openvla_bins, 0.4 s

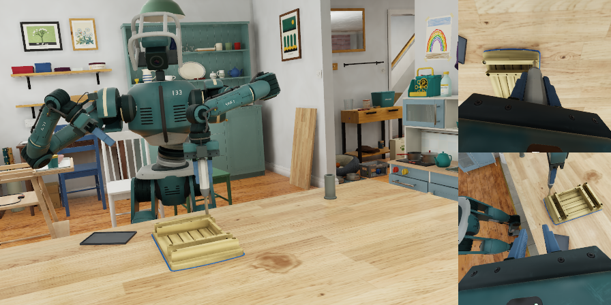R -391 -34 1339, 75 63 19, 19 6 -98, 32. L -80 85 1303, 8 98 16, 99 -10 11, 30. Base. Camera 447, -8 -98 -16

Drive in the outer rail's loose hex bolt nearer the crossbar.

128 128 128 128 128 128 74 128 128 128 128 128 128 2 128 128 128
